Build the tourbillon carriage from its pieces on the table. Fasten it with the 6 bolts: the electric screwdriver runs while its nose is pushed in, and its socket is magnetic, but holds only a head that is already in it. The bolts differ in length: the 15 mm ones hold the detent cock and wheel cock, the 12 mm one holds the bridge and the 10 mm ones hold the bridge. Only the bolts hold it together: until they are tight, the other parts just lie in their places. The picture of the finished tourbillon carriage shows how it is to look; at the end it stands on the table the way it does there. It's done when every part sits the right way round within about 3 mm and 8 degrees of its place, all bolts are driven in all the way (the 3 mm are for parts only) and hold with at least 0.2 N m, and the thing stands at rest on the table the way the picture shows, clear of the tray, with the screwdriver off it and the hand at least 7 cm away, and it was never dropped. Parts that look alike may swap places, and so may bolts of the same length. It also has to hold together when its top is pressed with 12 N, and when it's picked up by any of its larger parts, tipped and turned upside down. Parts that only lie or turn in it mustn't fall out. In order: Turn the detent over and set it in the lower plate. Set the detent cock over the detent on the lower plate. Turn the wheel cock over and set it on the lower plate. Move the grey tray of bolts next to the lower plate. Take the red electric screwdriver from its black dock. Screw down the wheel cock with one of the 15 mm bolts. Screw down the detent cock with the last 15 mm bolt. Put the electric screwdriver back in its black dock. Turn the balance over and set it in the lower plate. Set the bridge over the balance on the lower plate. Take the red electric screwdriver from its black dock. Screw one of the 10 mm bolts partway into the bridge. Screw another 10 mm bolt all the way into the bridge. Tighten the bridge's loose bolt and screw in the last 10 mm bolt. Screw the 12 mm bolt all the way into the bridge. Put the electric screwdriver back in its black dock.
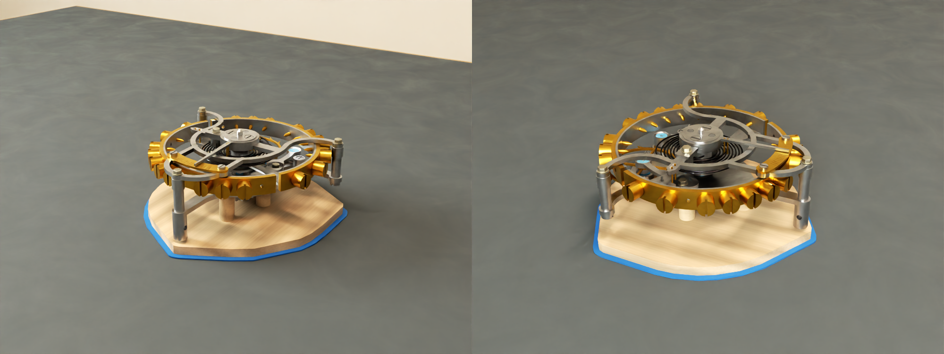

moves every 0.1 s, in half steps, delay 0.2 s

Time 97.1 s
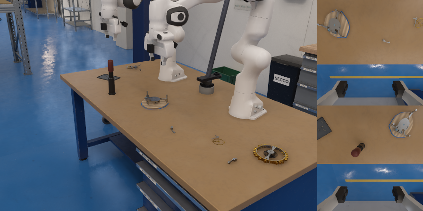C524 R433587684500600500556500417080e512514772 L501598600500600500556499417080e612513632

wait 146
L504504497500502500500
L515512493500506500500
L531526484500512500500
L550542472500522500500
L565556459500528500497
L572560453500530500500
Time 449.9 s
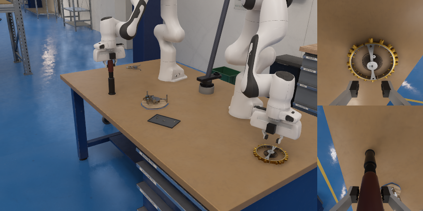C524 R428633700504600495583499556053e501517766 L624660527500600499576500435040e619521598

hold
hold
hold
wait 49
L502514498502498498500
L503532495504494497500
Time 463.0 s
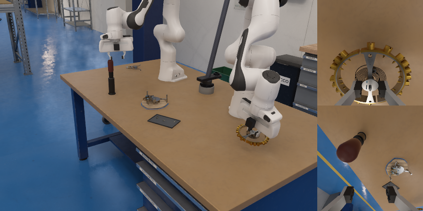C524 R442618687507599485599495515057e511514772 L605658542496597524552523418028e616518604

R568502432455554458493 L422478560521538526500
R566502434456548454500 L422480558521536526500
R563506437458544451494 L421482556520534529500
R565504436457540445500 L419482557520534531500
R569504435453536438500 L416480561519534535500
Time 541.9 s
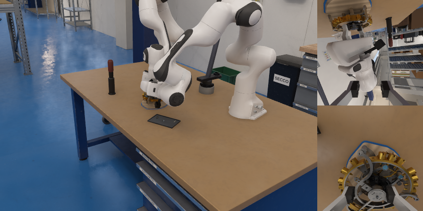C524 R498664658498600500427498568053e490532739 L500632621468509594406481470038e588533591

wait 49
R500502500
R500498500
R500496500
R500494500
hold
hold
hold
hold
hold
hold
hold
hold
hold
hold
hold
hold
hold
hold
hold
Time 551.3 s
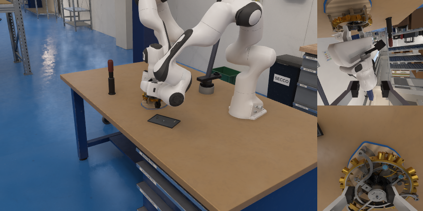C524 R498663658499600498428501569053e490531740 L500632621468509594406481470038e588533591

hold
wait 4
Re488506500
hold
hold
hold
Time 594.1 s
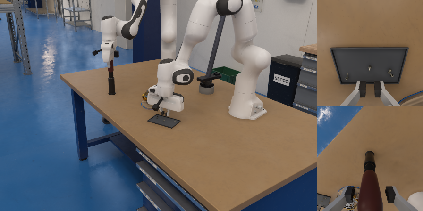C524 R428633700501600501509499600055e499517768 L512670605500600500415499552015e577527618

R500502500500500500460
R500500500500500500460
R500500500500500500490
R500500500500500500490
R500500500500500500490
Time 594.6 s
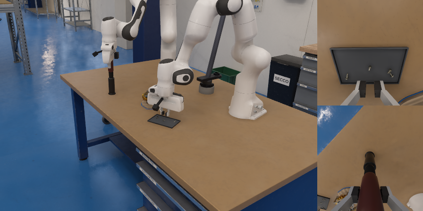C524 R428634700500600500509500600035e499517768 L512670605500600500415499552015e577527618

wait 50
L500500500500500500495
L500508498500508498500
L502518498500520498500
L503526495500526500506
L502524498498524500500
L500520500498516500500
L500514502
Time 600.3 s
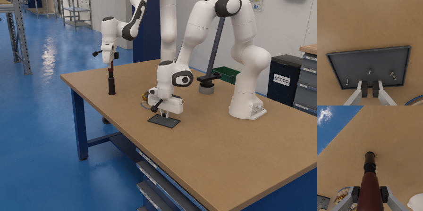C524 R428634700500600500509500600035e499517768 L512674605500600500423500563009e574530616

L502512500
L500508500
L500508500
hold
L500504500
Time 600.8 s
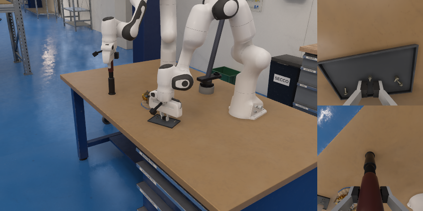C524 R428634700500600500509500600035e499517768 L512677605500600499426501567010e572532615

L500502500500500500497
hold
L500500500500500500497
L500500500500500500497
L500500498500500500497
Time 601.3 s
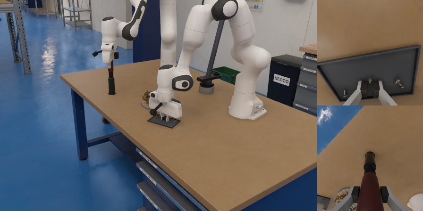C524 R428634700500600500509500600035e499517768 L512677605500600500426501567003e571532615

hold
hold
hold
hold
hold
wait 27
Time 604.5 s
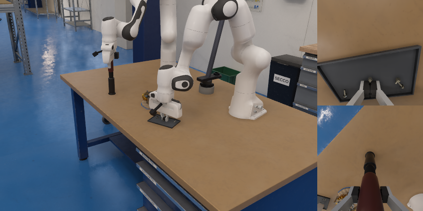C524 R428634700500600500509500600035e499517768 L512677605500600500426501567002e571532615

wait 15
R500492502 L500490500
R500476502 L502474502
R502450502 L500452502500486502500
R502424500 L502438502502458502500
R500408498 L502438500504432501500
R497404496 L506454499504414501500
R498404498 L508474500506404501500
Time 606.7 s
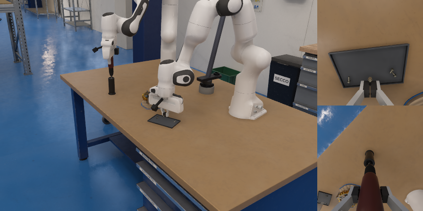C524 R428622701500600500509500600035e510515768 L512667605499600500414499551002e581525619

R500400498 L506486501509402502500
R515410483500504500500 L506492501513402504500
R542434457500512500500 L508494500517404505500
R565462434500518500500e535502491 L508492500524406506500
R575482424500522500500 L506492499528408507500
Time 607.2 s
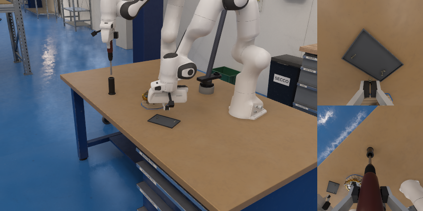C524 R430599698500600500511500599035e523514768 L514662605494600506406496466002e585522621

R574492420500522500500 L504492499533408504500
R576498420500522498500 L506492501539408501500
R576496418500522498500 L507492503543410500500
R576492420498522500500e498502488 L505492503546412497500
R578492419498522500500 L504492501552416494500
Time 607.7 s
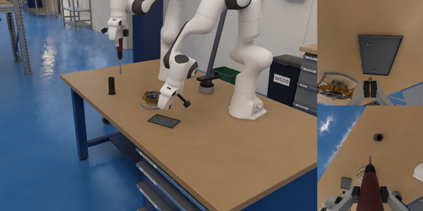C524 R449596678500600501531499595035e525515766 L516659605478595523464514408002e588521620

R578496419498522500500 L504492499558418493500
R576500420500522498500 L506492501561422490500
R578498421500522498500 L506490501564426485500
R577496424498522500500 L506490499570430482500
R577496424498522500500 L506490499573434479500
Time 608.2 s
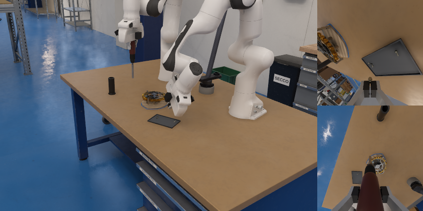C524 R469595658500600501550499586035e517515763 L517657606458580543535558426002e591520616

R574496422500522498500 L508490500577438477500
R574498422500522498500 L507490503579444474500
R576498422500522498500 L507492503582450470500
R580500419500522500500 L505492505584456469500
R578500419498522500500 L505490505585460467500
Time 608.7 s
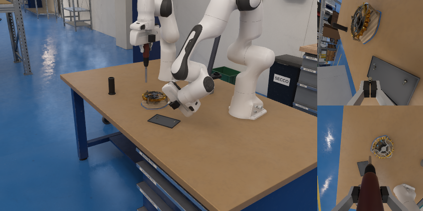C524 R489594638500600500567500574035e498521754 L518654606442555560572569506002e591522608

R576500422498522500500 L504492507589466464500e483526456
R570502431498520500500 L496494513583474465500
R560510443500516500500 L484498523572482472500
R543520459498510500500 L478502531549490480500
R522530479 L474506532523496491500
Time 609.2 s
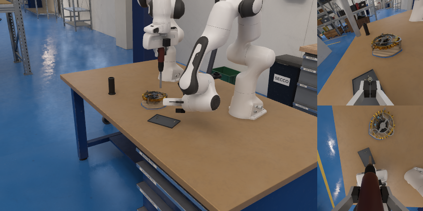C524 R509595619500600501581500559035e495532736 L518652609433525570574516565002e587529598

R505526493498502498500 L478506523
R500512500 L490504512500500500500
R498500500500500500500
hold
hold
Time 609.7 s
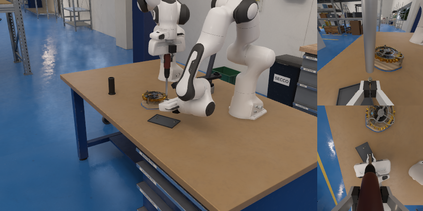C524 R513601614501600500583500556035e495534733 L513653614432518572573500569002e584531597

hold
L500500500500498500500
hold
hold
hold
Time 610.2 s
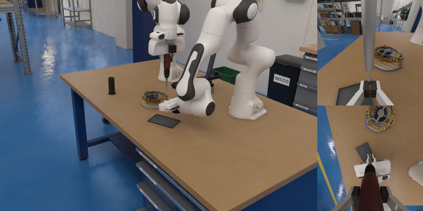C524 R513600614500600500583500556035e495534733 L513653614432518571572500569002e584531597

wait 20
R500504502
R500514502
R498518502
R498516500
R500512500
R500510500 L500498500
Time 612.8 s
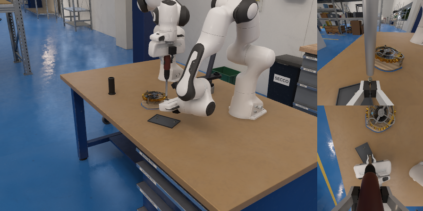C524 R513603615500600500583500556035e494535732 L513653614432518571572500569002e584531597

hold
hold
hold
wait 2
Re508496500
hold
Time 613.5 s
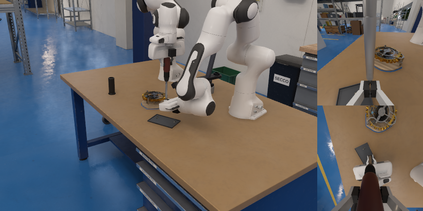C524 R513605615500600500583500556035e494535732 L513653614432518571572500569002e584531597

hold
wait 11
R502500500
R502502500
R500504500
R498506500
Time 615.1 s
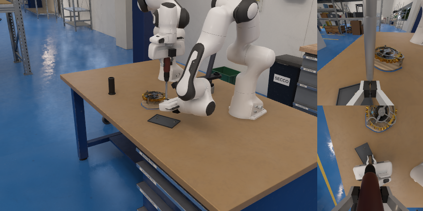C524 R513605615500600500583500556035e495535732 L513653614432518571572500569002e584531597

R500508500
R500510500
R500512500
R500512502
R500512502
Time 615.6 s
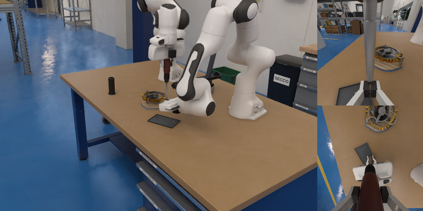C524 R513607615500600500583500556035e495535732 L513653614432518571572500569002e584531597

hold
hold
hold
hold
R500504500
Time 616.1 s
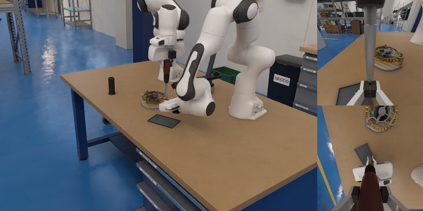C524 R513607615500600500583500556035e495535732 L513653614432518571572500569002e584531597

R500502500
hold
hold
R502504500
hold
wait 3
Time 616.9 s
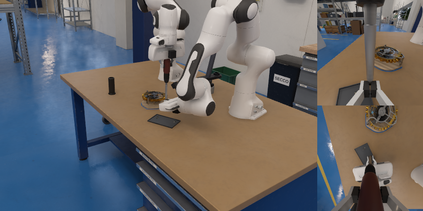C524 R513607615500600500583500556035e495535732 L513653614432518571572500569002e584531597

R500506500
R500510500 L500498500
hold
R500510500
hold
hold
R502508500
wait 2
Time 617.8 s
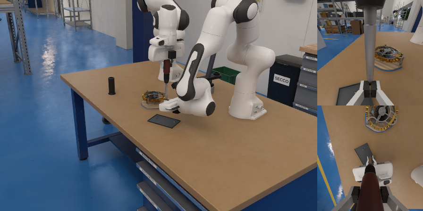C524 R513608615500600500583500556035e495535732 L513653614432518571572500569002e584531597

R500504500
R500502500
R500502500
hold
hold
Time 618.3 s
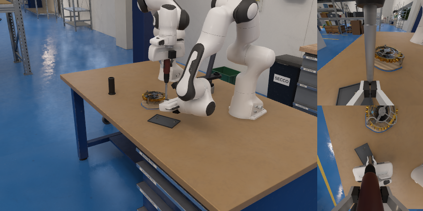C524 R513607615500600500583500556035e495535732 L513653614432518571572500569002e584531597

hold
Re521490502
hold
R502502500
R502500500
R500494500
R500488500
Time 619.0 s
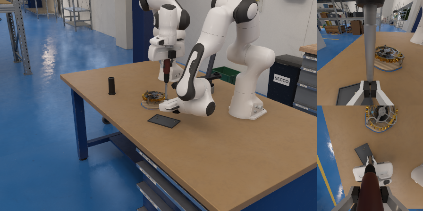C524 R513607615500600500583500556035e498534732 L513653614432518571572500569002e584531597

R500480500
R500472500
R500470500
R500474500
R500480500 L500502500
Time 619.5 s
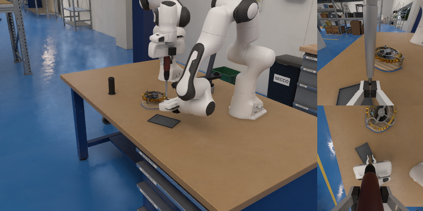C524 R513602615500600500583500556035e499533733 L513653614432518571572500569002e584531597

R502488500
hold
hold
hold
Re513496502
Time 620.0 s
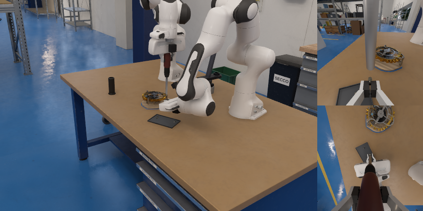C524 R513600615500600500583500556035e499532733 L513653614432518571572500569002e584531597

hold
R500496500
hold
hold
hold
hold
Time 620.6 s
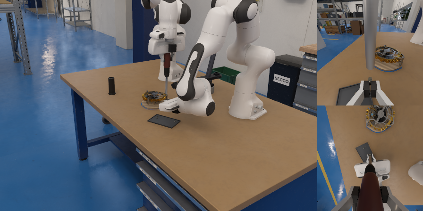C524 R513599615500600500583500556035e501532734 L513653614432518571572500569002e584531597

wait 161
R500496500 L500498500500500502500
R500486500 L500488500505500507500
R500474500 L500478500513500512500
R502454500 L500470500517500515500
R502444500 L500466500520500518500
R502448500 L498462502523500522500
R498468500 L498464502523500522500
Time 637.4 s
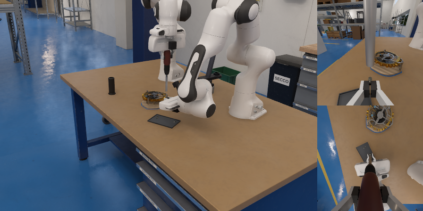C524 R513593615500600500583500556035e502531734 L513648614431506572572500569002e585532594

R498486500 L500468500520500518500
L500474498515500513500
L500484500508500509500
hold
hold
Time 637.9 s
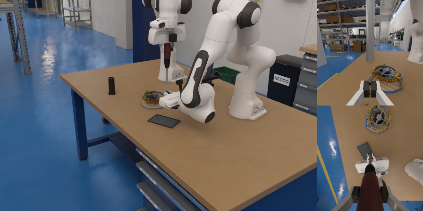C524 R513587615500600500583500556035e502530735 L512640615431484571572500569002e585535590

hold
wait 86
R500506500
R500516500
R500522500
R500520500
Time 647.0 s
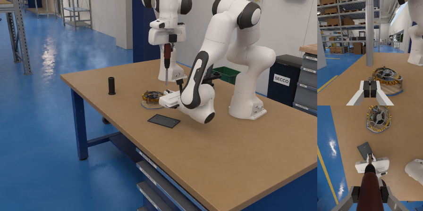C524 R513589615500600500583500556035e502531734 L512640615432483571572501570002e585535589

R502514500
R500508500
hold
hold
hold
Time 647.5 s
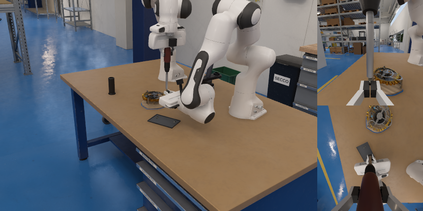C524 R513593615500600500583500556035e502531734 L512640615432483571572501570002e585535589

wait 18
R500500500
hold
R500504502
R500506500
R500508500
R500508500
R500510502
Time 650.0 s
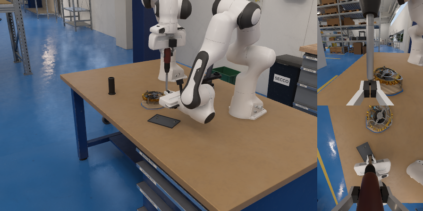C524 R513594615500600500583500556035e501531734 L512640615431483571572501570002e585535589

R500512500
R500512500
R498512500
hold
hold
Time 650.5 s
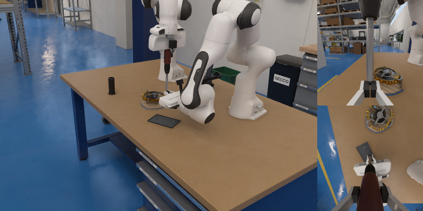C524 R513595615500600500583500556035e501531734 L513640615432483571572501570002e585536589

hold
hold
R500506502
R500502502
hold
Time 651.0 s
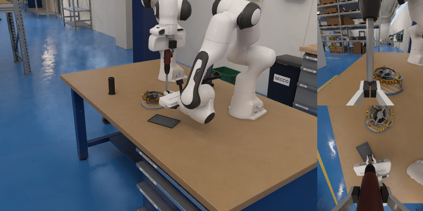C524 R513595615500600500583500556035e501531734 L512640615432483571572501569002e585536589

R498504500
hold
hold
hold
Re522494500
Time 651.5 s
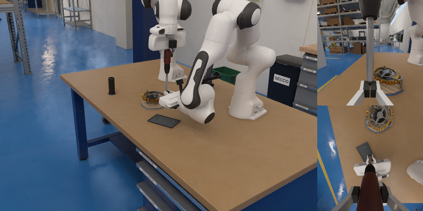C524 R513595615500600500583500556035e501531734 L512640615432483571572501570002e585535589

hold
hold
hold
hold
hold
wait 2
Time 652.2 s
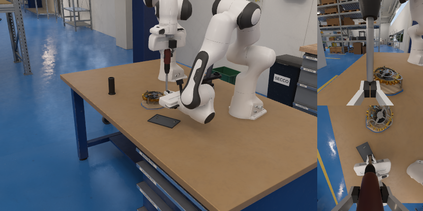C524 R513595615500600500583500556035e504530734 L512640615432483571572501570002e585535589

hold
hold
hold
hold
hold
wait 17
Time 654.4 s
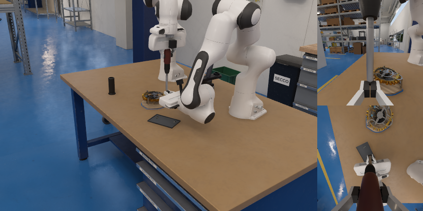C524 R513595615500600500583500556035e504530734 L512640615432483571572501570002e585535589

hold
hold
hold
hold
hold
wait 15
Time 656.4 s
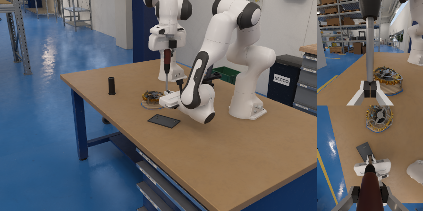C524 R513595615500600500583500556035e504530734 L512640615432483571572501570002e585535589

R500504500 L500498500502500500514
R500502500 L500498500502500500513
R500498502
hold
R498498500
hold
R500494498
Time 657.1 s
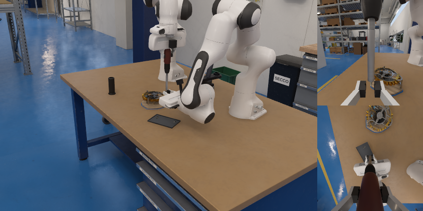C524 R513595615500600500583500556035e504530734 L512640615432483571572500570015e585535589

R500488500
R500480500
R500470500
R500464500
R500474500
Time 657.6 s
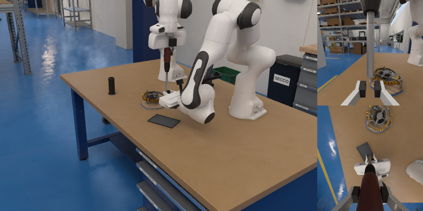C524 R513591615500600500583500556035e505530735 L512640615431483571572500570015e585535589

R500488500
R500500500
hold
hold
hold
hold
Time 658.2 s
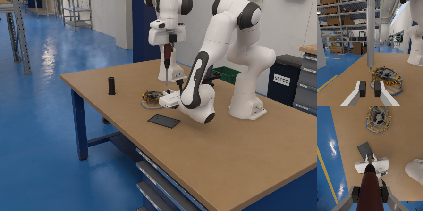C524 R513588615500600500583500556035e505530735 L512640615431483571572500570015e585536589

hold
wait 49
R498498502 L502500498498500500500
R490502512 L512504487494500501500
R479504529 L522508477484500503500
R463510550 L525514471455498509500
